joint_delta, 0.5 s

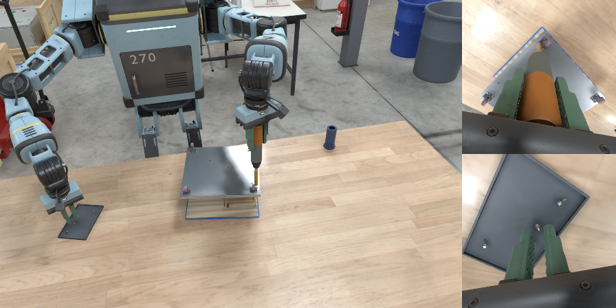R joints 87 41 -101 67 -94 64 1, 538 -347 30, -1 0 -100, 45 -89 0, 13. L joints 111 27 -94 55 -85 92 50, 624 260 301, 0 0 -100, 38 -93 0, 34. Torso joints 486. Base. Camera 1445 56 927, -77 12 -62, 18 98 -4

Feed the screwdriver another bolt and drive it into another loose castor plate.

R489472504456506494484500 L497502500505499497503467 B500500500
